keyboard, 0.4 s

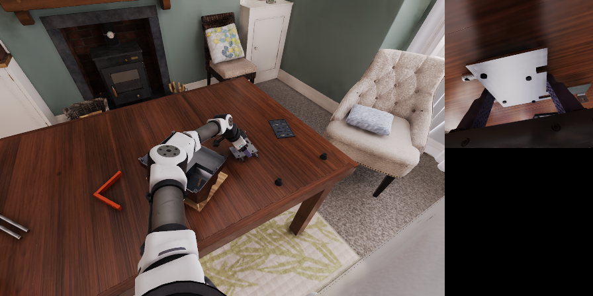R 104 691 683, 46 87 21, -42 0 91, 75. Base. Head -28 45. Camera 713, 0 71 71, 100 0 0

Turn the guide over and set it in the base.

> r7 x11
